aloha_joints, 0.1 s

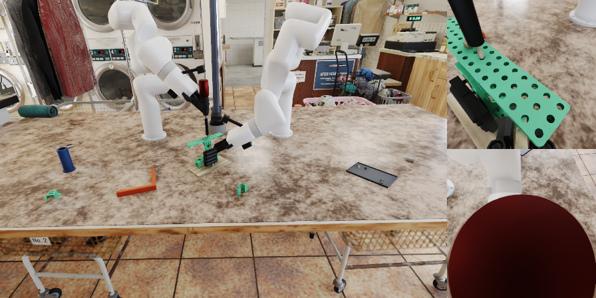R joints 25 -29 7 150 60 42 89, 360 -39 260, 11 70 -71, 99 -14 1, 29. L joints -31 18 56 150 91 42 -157, 337 25 69, -9 -86 -50, -99 11 0, 12. Camera 1271 55 525, -89 -2 -45, 0 100 -3
[-0.537, 0.307, 0.984, 2.611, 1.584, 0.734, -2.744, 0.13, 0.434, -0.502, 0.120, 2.626, 1.049, 0.741, 1.549, 0.33]

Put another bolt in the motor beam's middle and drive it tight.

[-0.537, 0.307, 0.984, 2.611, 1.584, 0.734, -2.744, 0.13, 0.436, -0.499, 0.120, 2.629, 1.056, 0.737, 1.542, 0.00]
